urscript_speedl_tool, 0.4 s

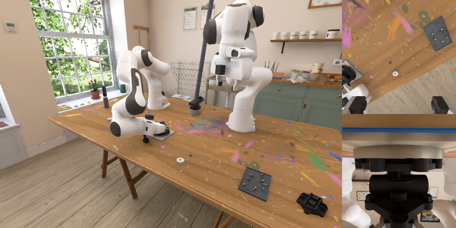R -87 407 870, 57 26 78, -81 0 59, 11. L 230 141 674, 0 100 0, 36 0 -93, 80. Camera 1252, 0 37 93, 100 0 0

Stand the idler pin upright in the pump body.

speedl(in_tool([0.001, 0.000, 0.000, 0.00, 0.00, 0.00]), a=5) # right
rq_move(173) # right
speedl(in_tool([0.000, 0.000, 0.000, 0.00, 0.00, 0.00]), a=5) # left
rq_move(0) # left
